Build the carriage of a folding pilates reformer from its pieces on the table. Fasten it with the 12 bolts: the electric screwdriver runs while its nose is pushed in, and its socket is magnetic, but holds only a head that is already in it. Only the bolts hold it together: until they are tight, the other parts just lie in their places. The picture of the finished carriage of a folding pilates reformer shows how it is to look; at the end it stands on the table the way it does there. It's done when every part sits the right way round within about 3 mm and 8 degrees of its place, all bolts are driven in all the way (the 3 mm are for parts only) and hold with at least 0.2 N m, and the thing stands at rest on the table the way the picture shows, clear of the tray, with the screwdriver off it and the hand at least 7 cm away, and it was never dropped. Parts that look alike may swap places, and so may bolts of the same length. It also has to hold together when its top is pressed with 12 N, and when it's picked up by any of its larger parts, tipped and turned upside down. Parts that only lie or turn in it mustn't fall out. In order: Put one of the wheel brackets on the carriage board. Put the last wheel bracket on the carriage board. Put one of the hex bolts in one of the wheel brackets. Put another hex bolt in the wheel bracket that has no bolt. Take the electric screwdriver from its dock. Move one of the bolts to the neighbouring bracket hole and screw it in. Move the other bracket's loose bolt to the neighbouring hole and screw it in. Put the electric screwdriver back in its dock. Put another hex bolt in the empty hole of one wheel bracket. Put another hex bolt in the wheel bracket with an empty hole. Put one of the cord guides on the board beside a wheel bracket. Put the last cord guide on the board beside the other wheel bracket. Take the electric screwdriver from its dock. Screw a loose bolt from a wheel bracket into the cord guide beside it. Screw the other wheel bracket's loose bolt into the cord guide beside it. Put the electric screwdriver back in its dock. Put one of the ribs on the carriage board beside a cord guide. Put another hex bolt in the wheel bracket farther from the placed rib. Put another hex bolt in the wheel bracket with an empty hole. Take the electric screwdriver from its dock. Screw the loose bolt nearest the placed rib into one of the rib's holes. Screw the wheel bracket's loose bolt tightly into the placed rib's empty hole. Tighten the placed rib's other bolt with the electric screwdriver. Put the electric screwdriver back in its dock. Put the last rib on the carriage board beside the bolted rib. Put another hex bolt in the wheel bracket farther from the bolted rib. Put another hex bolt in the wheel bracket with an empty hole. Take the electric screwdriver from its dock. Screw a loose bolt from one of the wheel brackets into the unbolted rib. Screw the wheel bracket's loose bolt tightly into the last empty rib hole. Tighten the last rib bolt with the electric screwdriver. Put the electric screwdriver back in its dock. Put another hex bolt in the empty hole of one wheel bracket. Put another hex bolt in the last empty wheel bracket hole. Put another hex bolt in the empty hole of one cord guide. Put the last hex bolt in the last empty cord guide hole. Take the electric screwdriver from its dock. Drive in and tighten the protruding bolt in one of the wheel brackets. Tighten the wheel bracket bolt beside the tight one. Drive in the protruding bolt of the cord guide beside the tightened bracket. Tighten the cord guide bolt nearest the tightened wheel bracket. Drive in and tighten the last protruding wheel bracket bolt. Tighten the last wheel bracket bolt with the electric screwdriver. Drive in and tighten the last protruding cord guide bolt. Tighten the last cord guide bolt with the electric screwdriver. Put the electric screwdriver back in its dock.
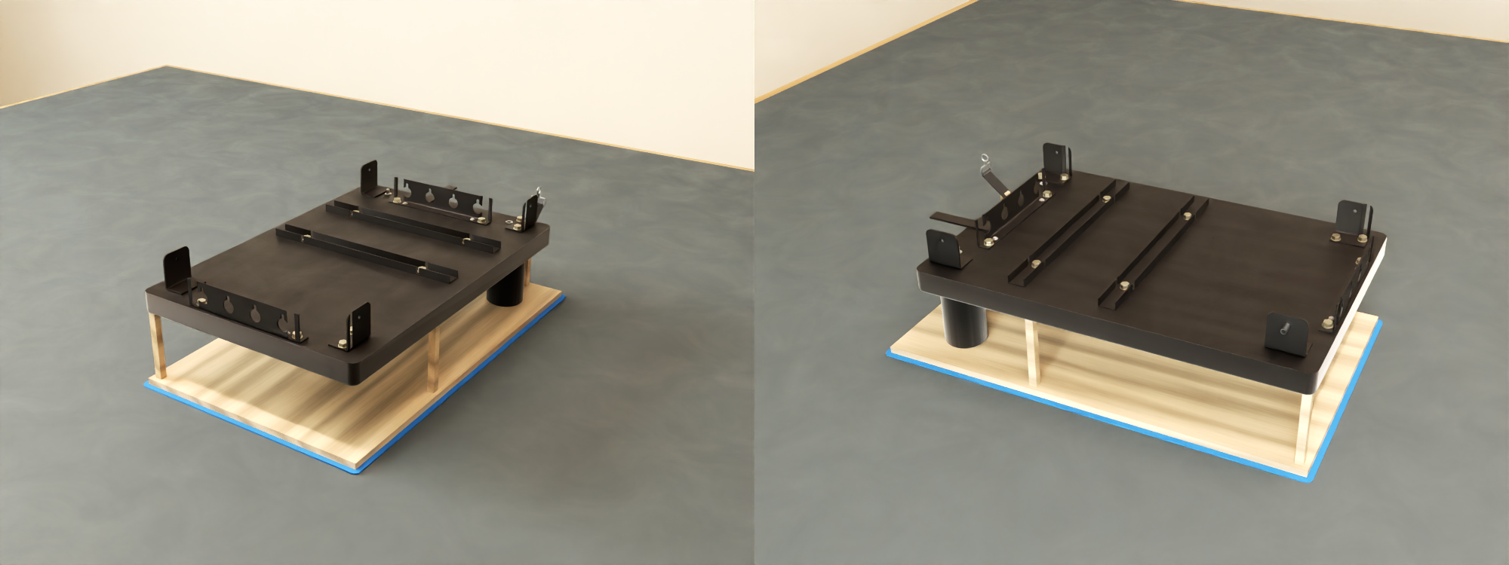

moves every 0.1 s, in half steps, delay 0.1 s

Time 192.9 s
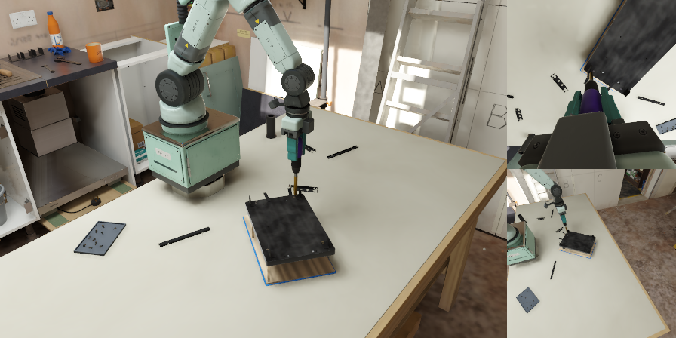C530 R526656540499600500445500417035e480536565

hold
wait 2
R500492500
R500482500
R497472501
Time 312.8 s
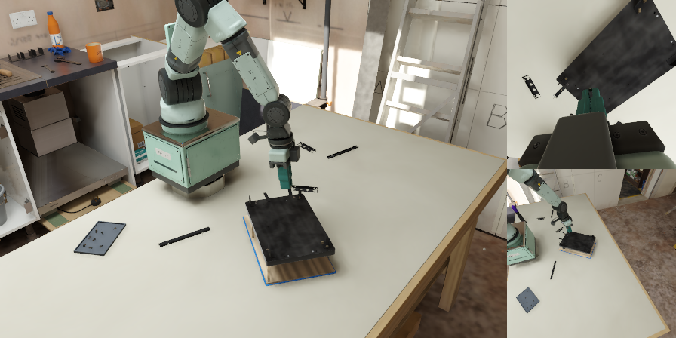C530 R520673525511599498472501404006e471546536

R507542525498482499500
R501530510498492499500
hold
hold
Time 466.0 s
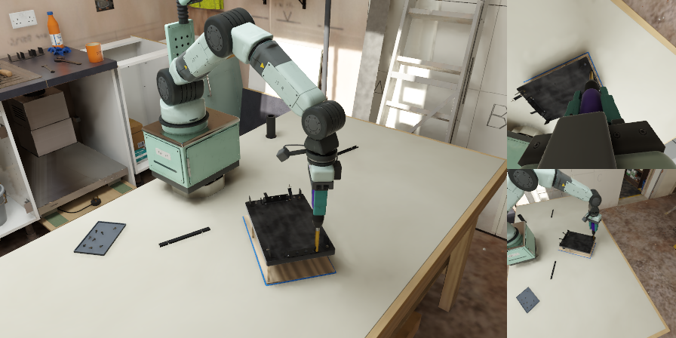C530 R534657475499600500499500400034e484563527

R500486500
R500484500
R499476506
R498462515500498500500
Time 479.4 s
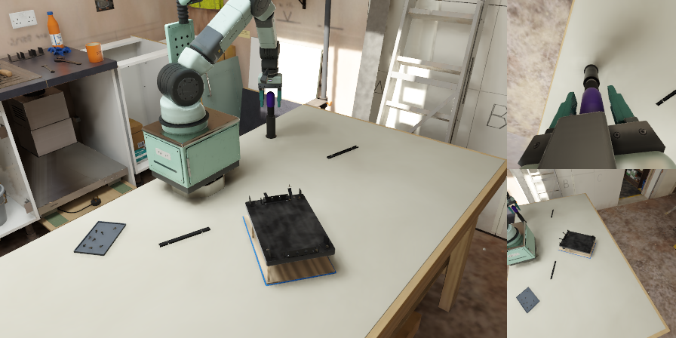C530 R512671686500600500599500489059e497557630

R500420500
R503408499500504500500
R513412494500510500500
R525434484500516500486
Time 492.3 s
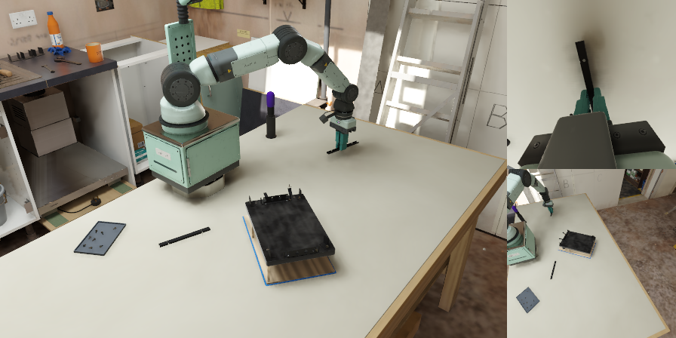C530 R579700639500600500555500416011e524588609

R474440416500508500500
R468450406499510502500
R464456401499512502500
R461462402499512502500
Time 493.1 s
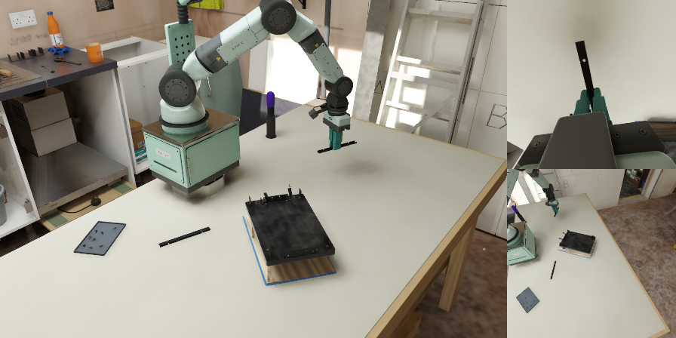C530 R563682597500600500540500408011e513561585

R450472402499514502500
R447474403500512500500
R444476404502512501500
R444476408502512501500
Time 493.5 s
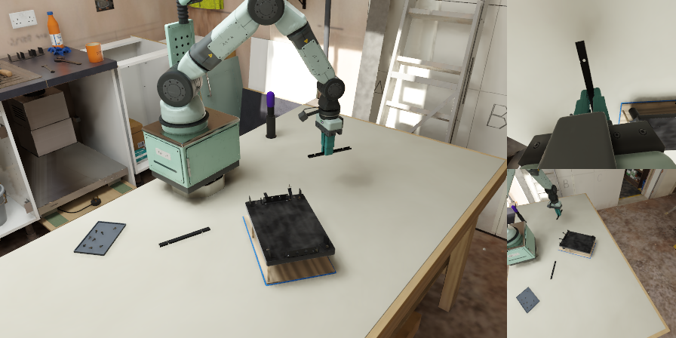C530 R552676577500600500531500405011e505552574

R441478409499512502500
R440480411499510502500
R437480409500510500500
R434482410500508500500
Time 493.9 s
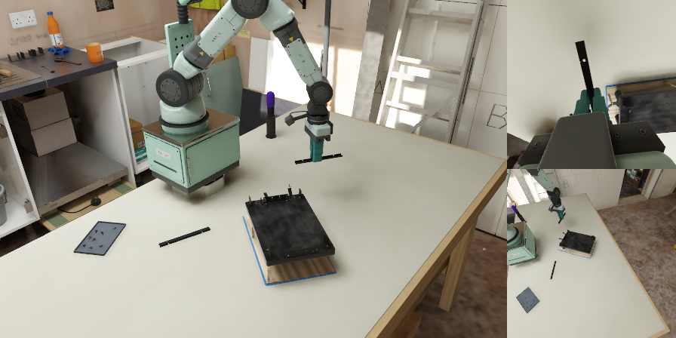C530 R541672560500600500524500403011e495546563

R434486414500506500500
R430492412
R430496412
R429504414499500502500
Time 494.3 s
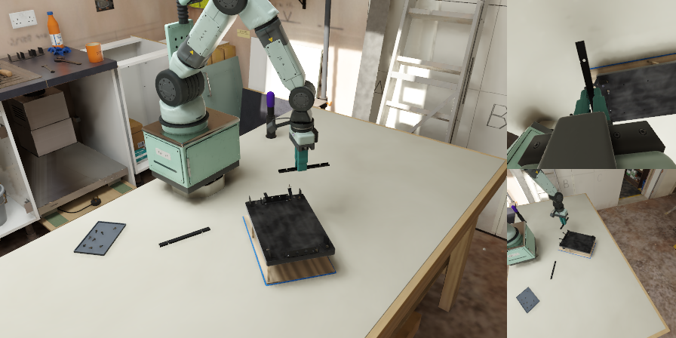C530 R525670539500600500522500402011e485543554

R430512412
R440526420
R448540429
R463550447
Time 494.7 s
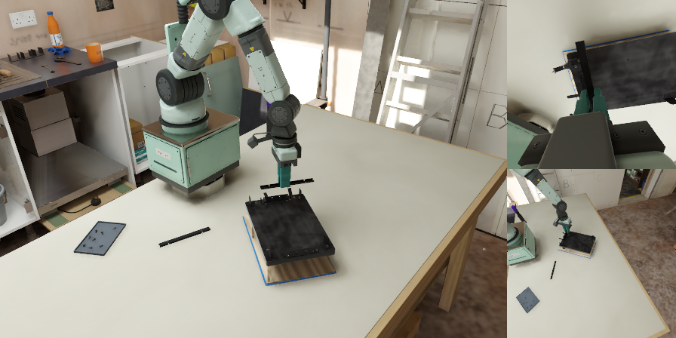C530 R514675525499600500522500402011e479545543

R477556464
R491550483
R497540494
R501524498
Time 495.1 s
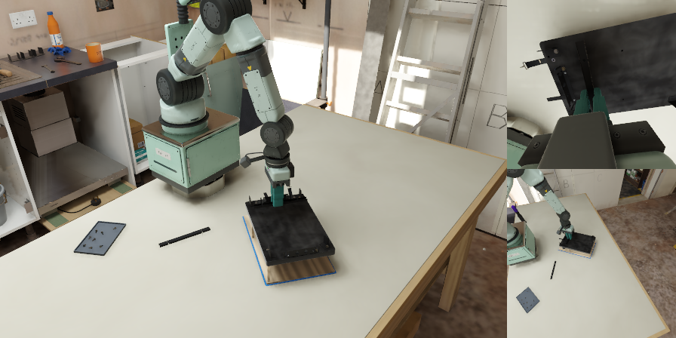C530 R511686520499600500522500402011e482552536

hold
hold
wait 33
R500502500
R500508500
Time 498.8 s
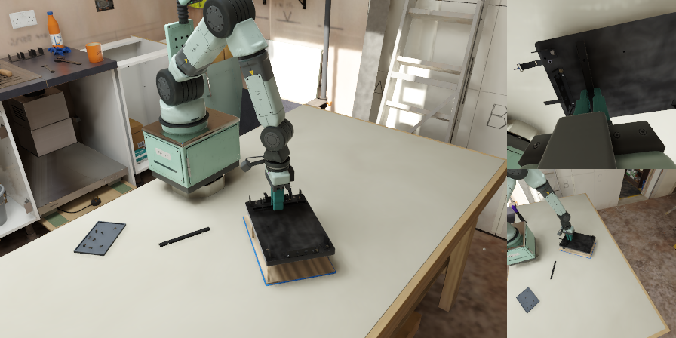C530 R511687520499600500522500402011e483553536

R500514500
R500514500
R500512500
R500508500
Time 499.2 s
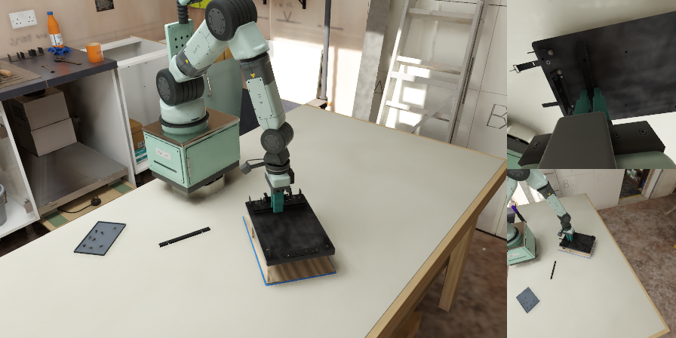C530 R511689520499600500522500402011e485555535

R500506500
hold
hold
hold
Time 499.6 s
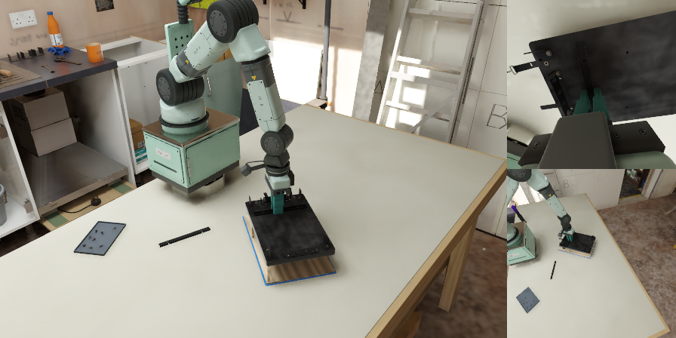C530 R511690520499600500522500402011e485556535

hold
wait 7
R500502500500500500514
hold
R500502500500500500510
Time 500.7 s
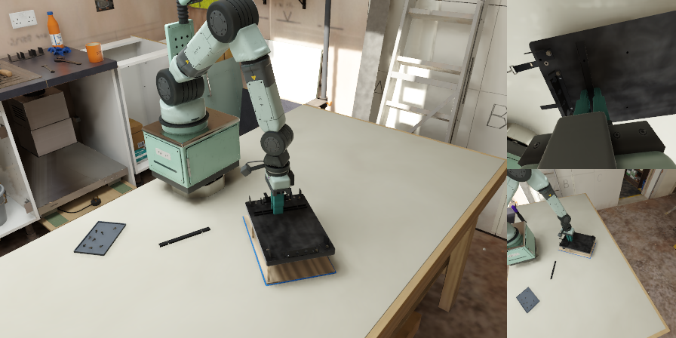C530 R511691520500600500522500402019e485556535

hold
hold
hold
hold
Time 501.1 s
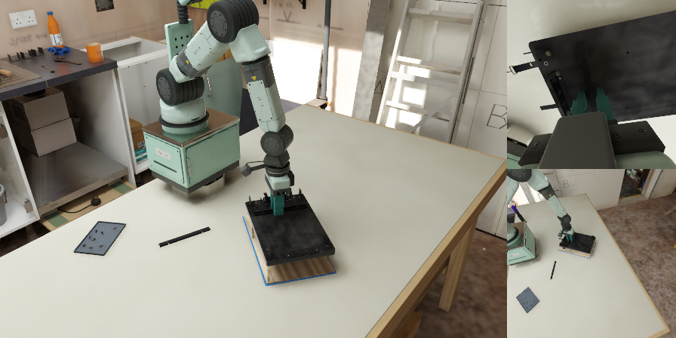C530 R511691520499600500522500402021e486556535

hold
hold
hold
hold
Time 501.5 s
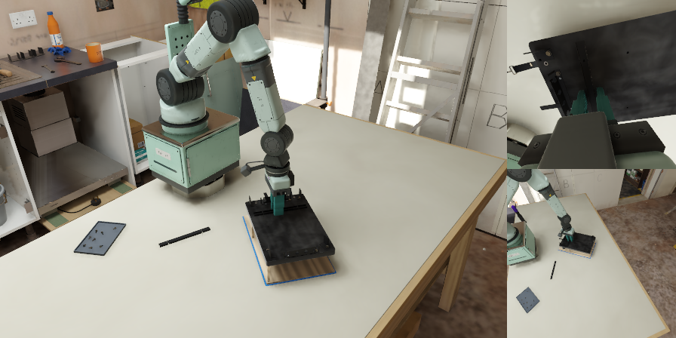C530 R511691520499600500522500402021e486556535

hold
hold
hold
hold
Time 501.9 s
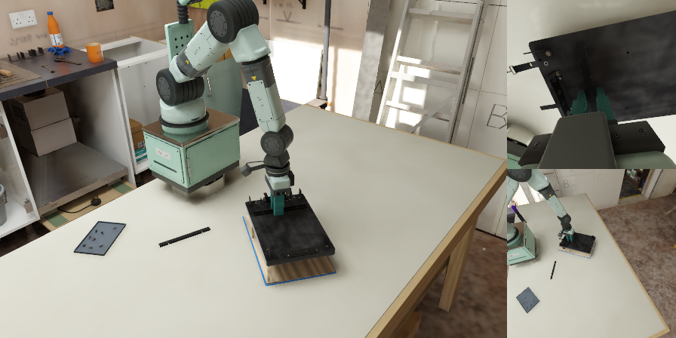C530 R511691520499600500522500402021e486556535

hold
hold
hold
hold
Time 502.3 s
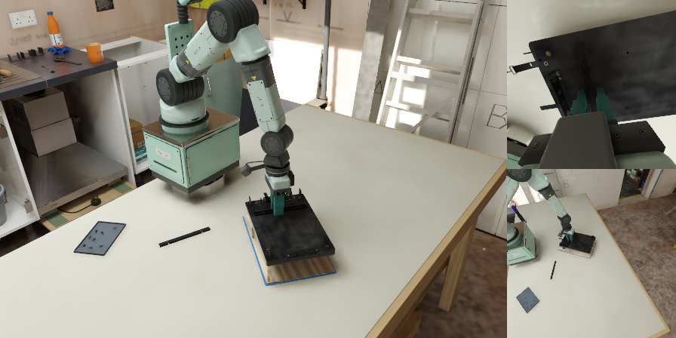C530 R511691520499600500522500402021e486556535

hold
hold
hold
hold
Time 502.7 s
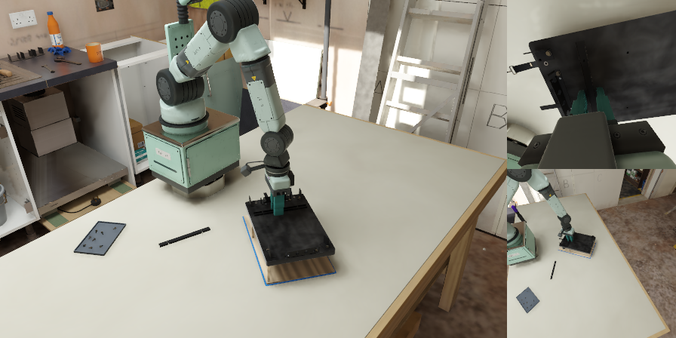C530 R511691520499600500522500402021e486556535

hold
hold
hold
hold
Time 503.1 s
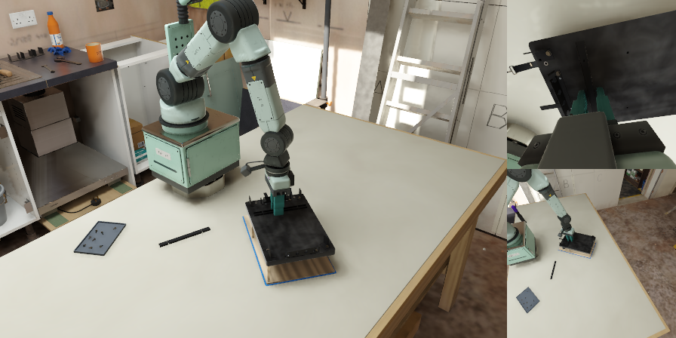C530 R511691520499600500522500402021e486556535

hold
hold
hold
hold
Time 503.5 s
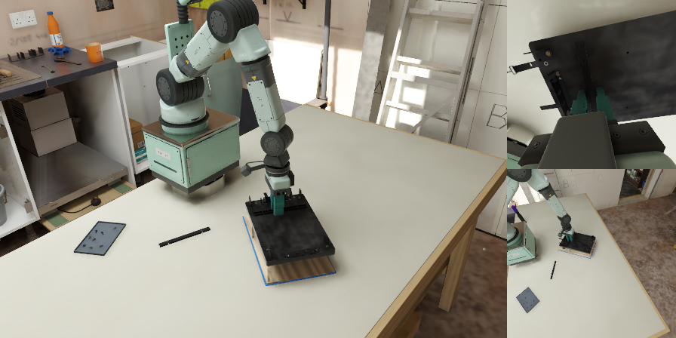C530 R511691520499600500522500402021e486556535

hold
hold
hold
hold
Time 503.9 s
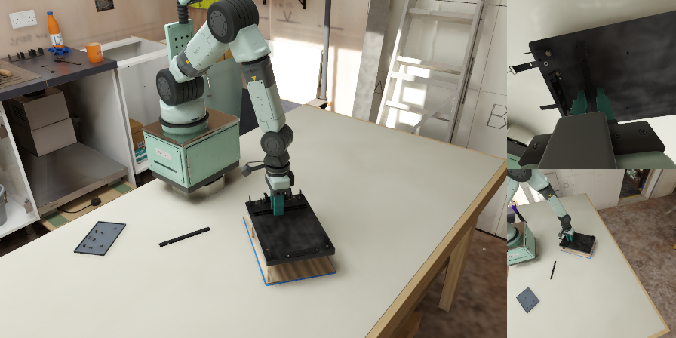C530 R511691520499600500522500402021e486556535

hold
hold
hold
hold
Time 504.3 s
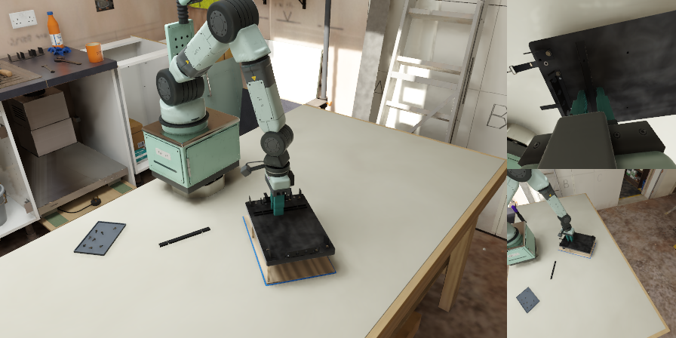C530 R511691520499600500522500402021e486556535

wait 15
R500496500
R497478501
R489460499
R472448493505500496500
R450446487511500493500
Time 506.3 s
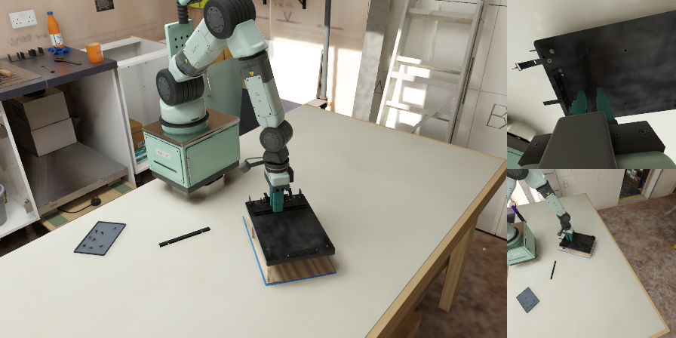C530 R510685519500600500522500402021e479551536

R427456483518502489500e388470471
R411466482524502486507
R404478482531506481500e360500455
R403484484535510479500
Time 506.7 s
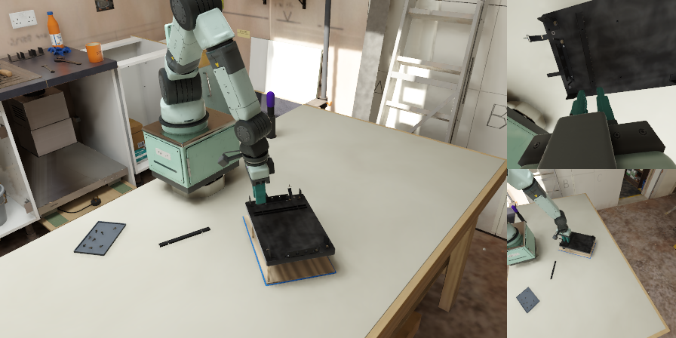C530 R491676515510598517520515403023e453547528

R401490485540512479500
R398492485541512484500
R392496487541512496500
R389500489540510507500
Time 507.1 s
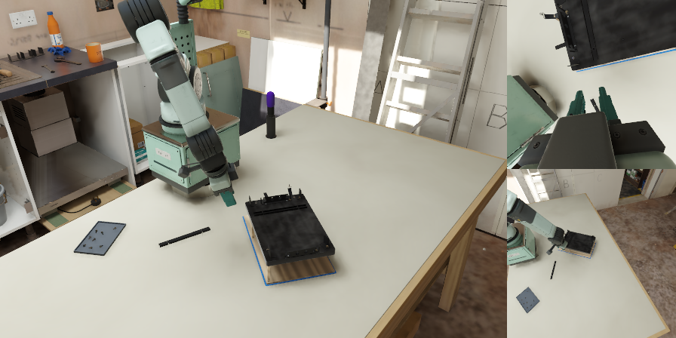C530 R473674513522589540516537408028e428554520

R385504492535506520500
R385508492528504532500
R385512492518502545500
R382516493510500552500
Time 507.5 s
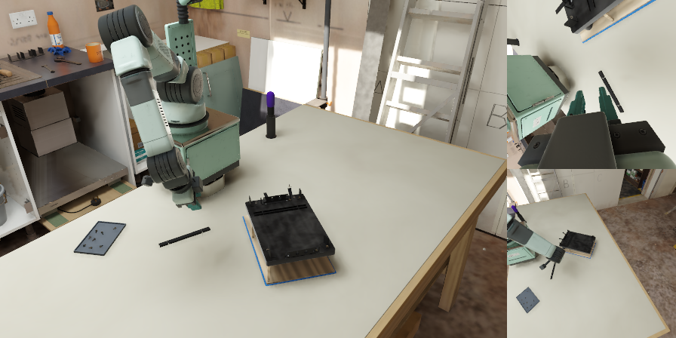C530 R446675510507580559500559419028e425559516

R379518491500498560500
R383518491492494562500
R390518490485490563500
R397518492481488561500
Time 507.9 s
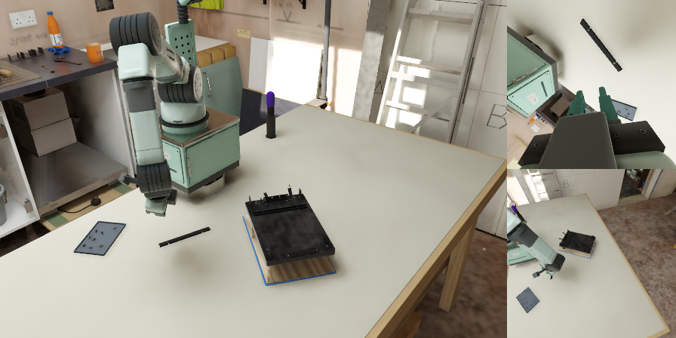C530 R424679509477579557481554418028e434561514

R402518490480488560500
R406518490478486559500
R407520493476484558500
R409522494478482554500
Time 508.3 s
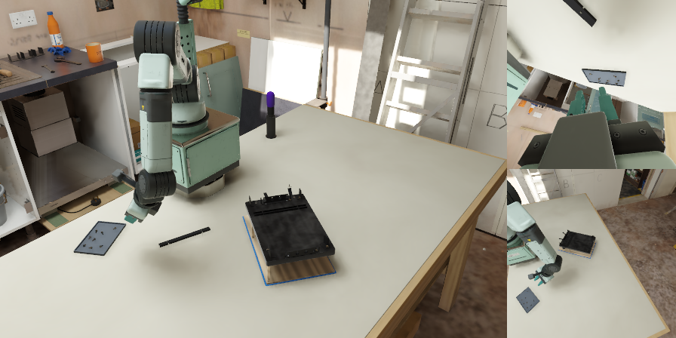C530 R404682507442569543470531410028e449567510

R404528494478480554500
R403534493481480554500
R413540494486482545500
R424546496491486536500
